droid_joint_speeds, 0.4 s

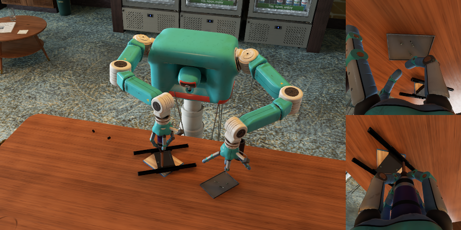R joints 94 20 -77 65 93 -87 126, 525 -17 172, 2 -1 -100, 45 -89 2, 22, tips 0 -15 122, 18 0 122, 0 20 122, -18 0 122. L joints 70 57 -69 92 -92 80 57, 503 258 97, 0 -9 -100, 99 15 -2, 13, tips 0 14 112, 96 0 109, 0 -13 111, -96 0 109. Torso joints 409. Base. Camera 1628 324 1156, -78 -21 -58, -27 96 1

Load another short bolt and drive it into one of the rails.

[0.00, 0.00, 0.00, 0.00, 0.00, 0.00, 0.00, 0.94, 0.000, 0.000, 0.000, 0.000, 0.000, 0.000, 0.000, 0.000, 0.000, 0.000, 0.000, 0.000, 0.04, -0.06, -0.04, -0.09, -0.07, 0.08, 0.66, 0.89, 0.000, 0.000, 0.000, 0.000, 0.000, 0.000, 0.000, 0.000, 0.000, 0.000, 0.000, 0.000, 0.000, 0.000, 0.000, 0.000]
